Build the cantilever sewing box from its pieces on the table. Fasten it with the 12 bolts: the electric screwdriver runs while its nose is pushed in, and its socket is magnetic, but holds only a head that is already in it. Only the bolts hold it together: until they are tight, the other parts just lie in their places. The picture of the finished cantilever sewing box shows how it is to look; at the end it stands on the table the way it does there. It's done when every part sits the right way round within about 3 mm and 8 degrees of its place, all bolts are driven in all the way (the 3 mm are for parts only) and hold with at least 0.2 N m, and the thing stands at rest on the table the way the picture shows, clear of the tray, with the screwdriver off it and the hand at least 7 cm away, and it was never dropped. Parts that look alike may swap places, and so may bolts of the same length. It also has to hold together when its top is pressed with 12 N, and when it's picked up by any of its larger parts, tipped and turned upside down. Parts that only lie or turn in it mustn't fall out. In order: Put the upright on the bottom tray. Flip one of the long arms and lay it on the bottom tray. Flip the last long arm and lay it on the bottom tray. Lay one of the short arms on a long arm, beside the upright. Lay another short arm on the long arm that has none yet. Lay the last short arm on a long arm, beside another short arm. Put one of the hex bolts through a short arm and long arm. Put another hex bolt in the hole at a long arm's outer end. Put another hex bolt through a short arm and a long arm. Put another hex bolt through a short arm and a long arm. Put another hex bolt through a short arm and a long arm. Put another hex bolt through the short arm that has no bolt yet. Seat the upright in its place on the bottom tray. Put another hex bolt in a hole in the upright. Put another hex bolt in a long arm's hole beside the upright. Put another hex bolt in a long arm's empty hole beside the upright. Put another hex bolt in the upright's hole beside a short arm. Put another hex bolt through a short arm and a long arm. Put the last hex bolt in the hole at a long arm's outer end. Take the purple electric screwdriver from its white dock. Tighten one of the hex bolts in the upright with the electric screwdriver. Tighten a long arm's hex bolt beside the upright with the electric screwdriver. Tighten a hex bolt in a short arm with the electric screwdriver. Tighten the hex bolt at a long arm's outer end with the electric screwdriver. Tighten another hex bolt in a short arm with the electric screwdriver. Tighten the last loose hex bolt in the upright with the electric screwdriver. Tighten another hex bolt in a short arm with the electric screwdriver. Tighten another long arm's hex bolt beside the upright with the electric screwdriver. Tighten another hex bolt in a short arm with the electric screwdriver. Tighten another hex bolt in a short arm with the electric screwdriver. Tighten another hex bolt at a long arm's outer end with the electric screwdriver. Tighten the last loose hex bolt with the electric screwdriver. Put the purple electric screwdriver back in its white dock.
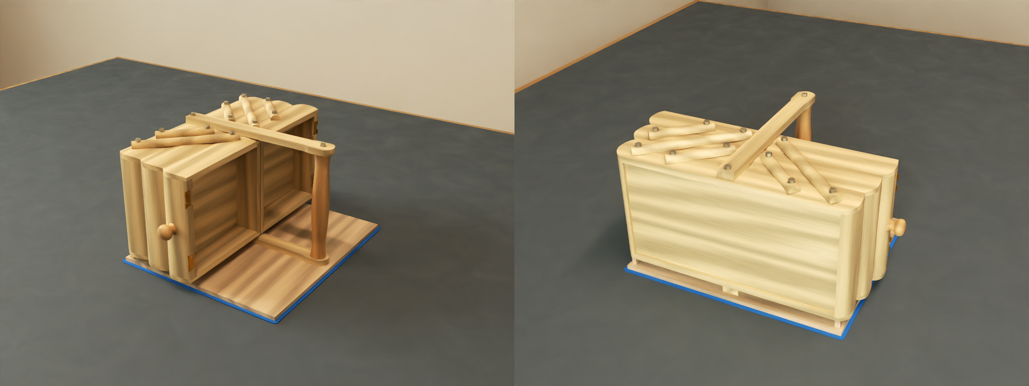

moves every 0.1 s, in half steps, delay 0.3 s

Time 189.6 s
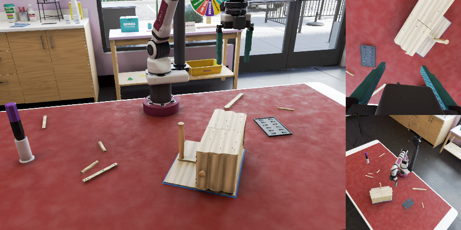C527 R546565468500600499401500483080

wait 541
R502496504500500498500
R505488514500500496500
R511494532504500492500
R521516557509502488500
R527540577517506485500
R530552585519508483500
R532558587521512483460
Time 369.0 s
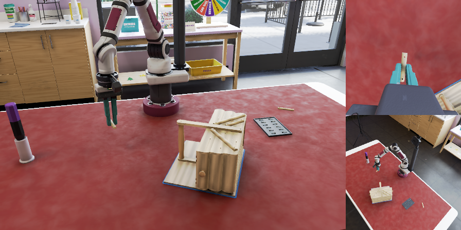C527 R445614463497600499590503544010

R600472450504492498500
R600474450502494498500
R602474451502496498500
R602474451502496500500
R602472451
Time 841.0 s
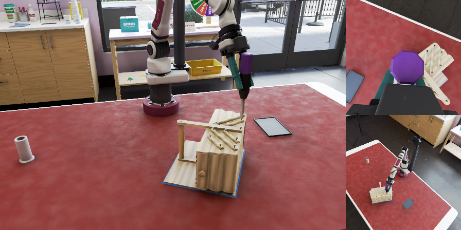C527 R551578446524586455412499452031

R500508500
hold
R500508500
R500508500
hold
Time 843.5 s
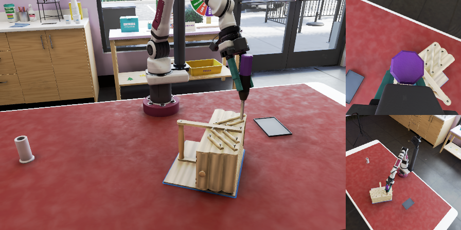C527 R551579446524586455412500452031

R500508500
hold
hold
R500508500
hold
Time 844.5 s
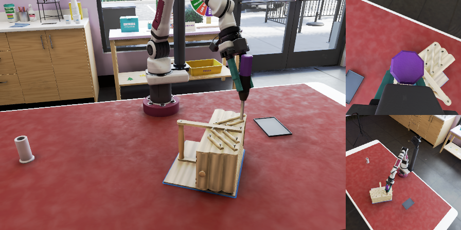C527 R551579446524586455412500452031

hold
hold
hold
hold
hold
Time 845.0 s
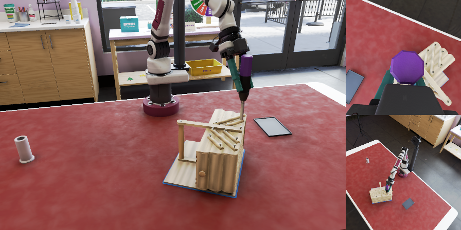C527 R551579446524586455412500452031

hold
hold
hold
hold
R500504500
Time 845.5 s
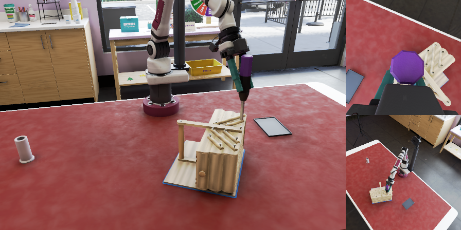C527 R551579446524586455413499451031

R500494500
R500480498
R495468488
R493458472500498500500
R488472452
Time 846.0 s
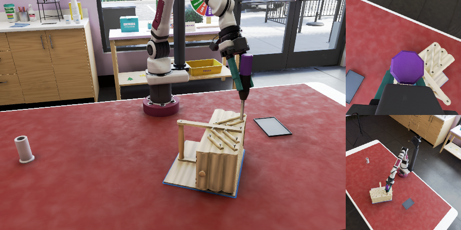C527 R551578446524586455412499452031

R485490441
R486498447
R488500458
R493504474
R495508484
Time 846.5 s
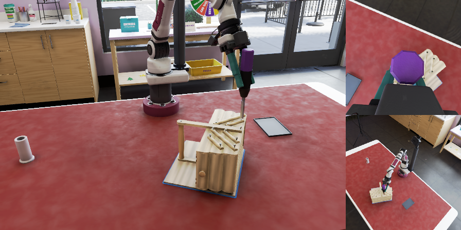C527 R549573436524587457413500451031

R498506494
R498504498
hold
hold
hold
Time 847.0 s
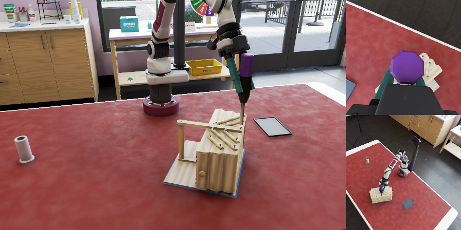C527 R547574431524586456413500451031

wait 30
R500502500500498500500
R500504498502498500500
R500504498
R500504500
hold
R500502500
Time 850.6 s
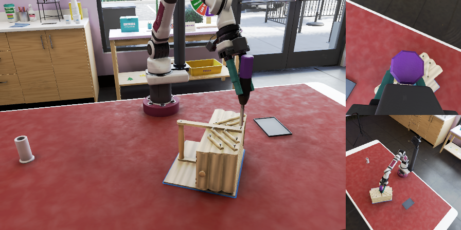C527 R547575431524587457413500451031

R500502500
R500502502
R500504502
hold
R500506502
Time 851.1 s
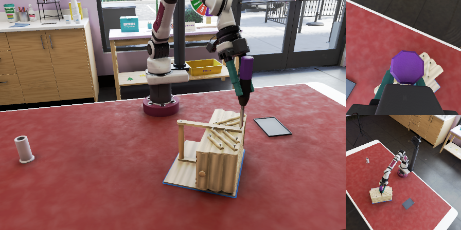C527 R547576431525587457413500451031

R500508502
R500508500
R500510500
hold
hold
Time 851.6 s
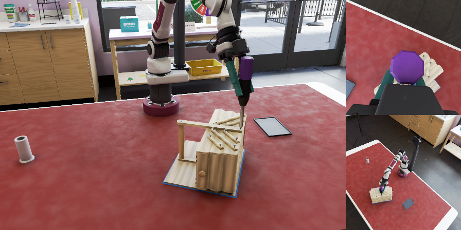C527 R547577431525586456413500451031

R500508502
hold
R500510500
hold
hold
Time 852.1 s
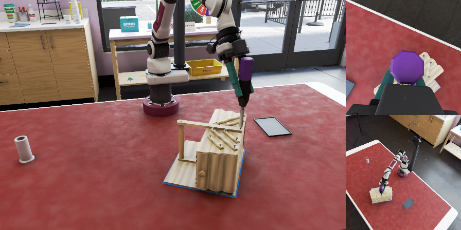C527 R547577431525586456413500451031

hold
R500508500
hold
R500508500
R500508500
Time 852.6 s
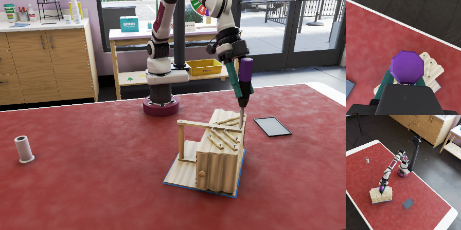C527 R547578431525587457413500451031

hold
R500508500
hold
R500508500
hold
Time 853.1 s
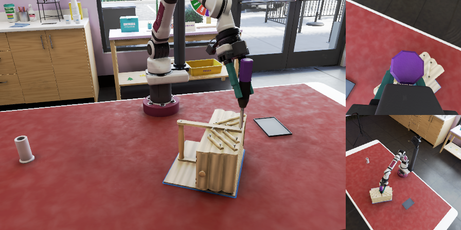C527 R547578431525587456413500451031

R500508500
hold
hold
R502508500
hold
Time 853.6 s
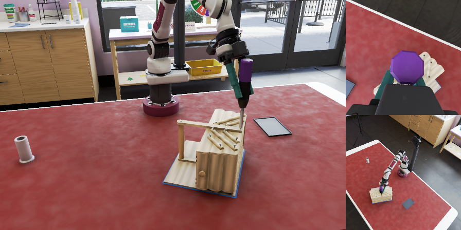C527 R547578431525587456413500451031

R500508500
R500508500
hold
hold
hold
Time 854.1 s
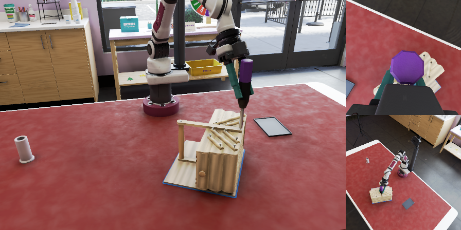C527 R547578431525587456413500451031

R500508500
hold
hold
R500508500
hold
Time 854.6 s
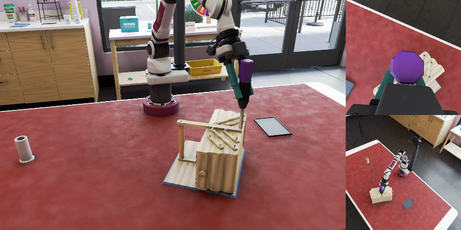C527 R547579431525587456413500451031

hold
hold
R500508500
hold
hold
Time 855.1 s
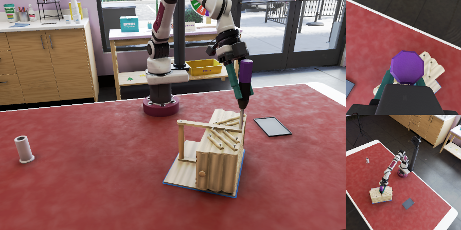C527 R547579431525587456413500451031

R500508500
hold
hold
R500508500
hold
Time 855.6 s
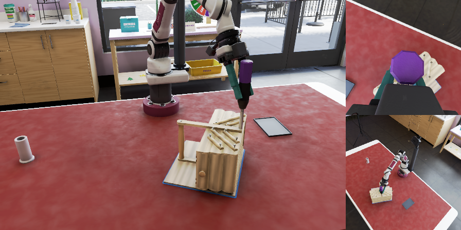C527 R547579431525587456413500451031

hold
R500508500
hold
hold
hold
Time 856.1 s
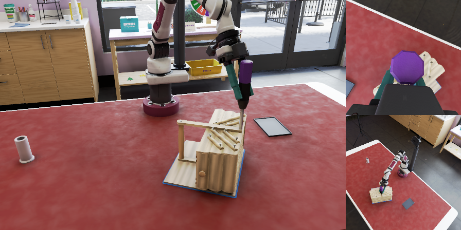C527 R547579431525587456413500451031

R500508500
hold
R500508500
hold
hold
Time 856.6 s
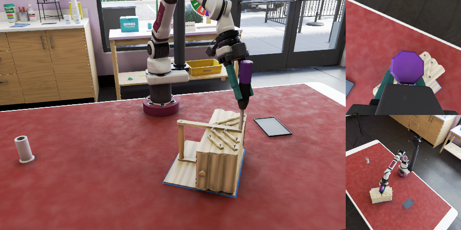C527 R547579431525587457414500450031

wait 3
R500506500
R502496500
R500482500
R486474497
R466466493
R454476490498500500500
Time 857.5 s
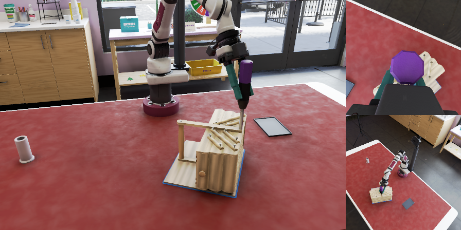C527 R547578431524587456413500451031

R454488490
R464500494
R476508497
R488508499
R496504500
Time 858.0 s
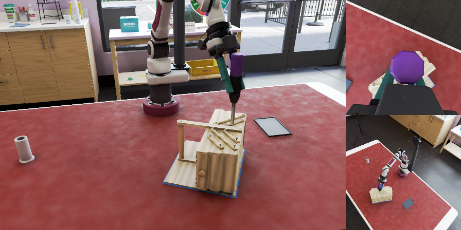C527 R539573429525586456413500451031

hold
R500500502
hold
hold
hold
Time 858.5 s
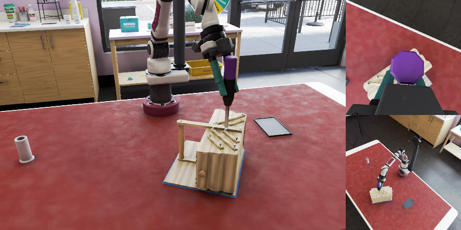C527 R536575429524586456413499451031

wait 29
R498498498
R498500498500496498500
R498502498
R498504500
hold
R500502500
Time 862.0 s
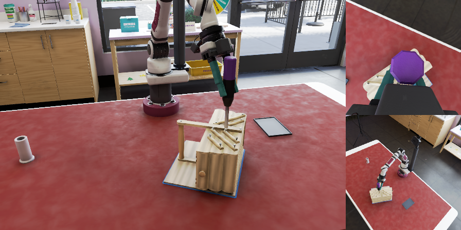C527 R536576428526586457414500449031

R500502502
hold
R500502502
R500504502
R500506502
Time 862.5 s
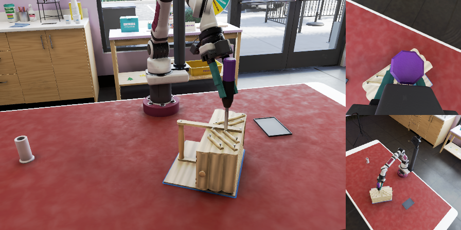C527 R535576429526586456414500449031

R500506500
R500508500
R500508500
R500508500
hold
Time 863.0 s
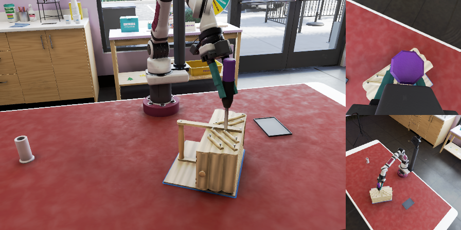C527 R535577429526586457414500449031

hold
R500508498
hold
R500506500
hold
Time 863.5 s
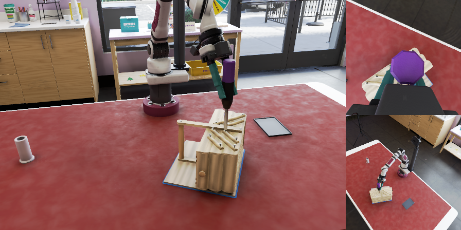C527 R535577429526586456414500449031

R500508500
hold
hold
R500508500
hold
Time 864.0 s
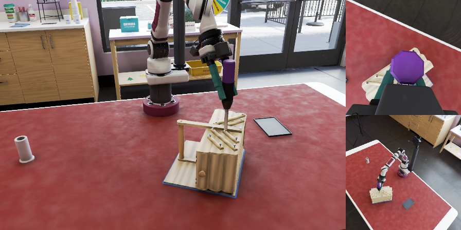C527 R535578429526586456414500449031

hold
R500508500
hold
hold
hold
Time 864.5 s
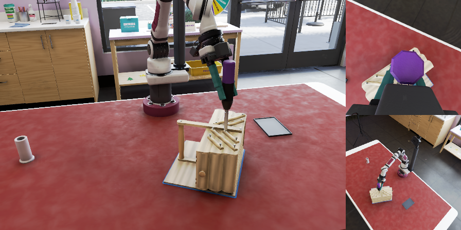C527 R535578429526586456414500449031

R500508500
hold
hold
hold
R500508500
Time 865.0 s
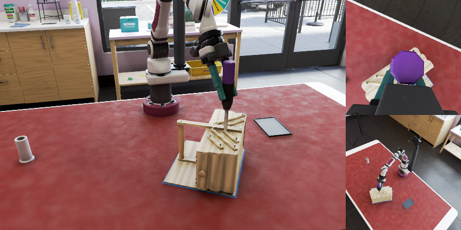C527 R535578429526586456414500449031

hold
hold
hold
R500508500
hold
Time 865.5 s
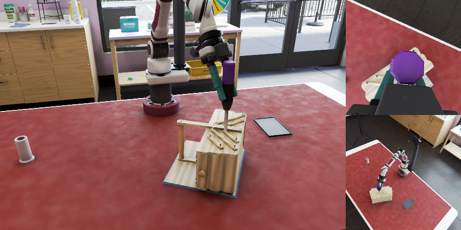C527 R535578429526586456414500449031

hold
R500508500
hold
hold
R500508500
